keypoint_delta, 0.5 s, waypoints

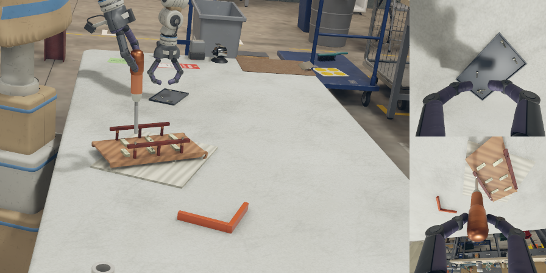R -130 454 1641, 43 90 -3, 13 -3 99, 29, tips 0 -24 145, 0 22 146. L -80 689 2251, -3 100 1, 89 3 45, 24, tips 0 25 130, 0 -16 131. Base. Camera 739, 3 36 93, 100 -9 0

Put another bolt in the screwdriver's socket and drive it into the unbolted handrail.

R500499500501500515498501486t500524490i500466484 L500518497482501483514501507t500489497i500512495 B500500500
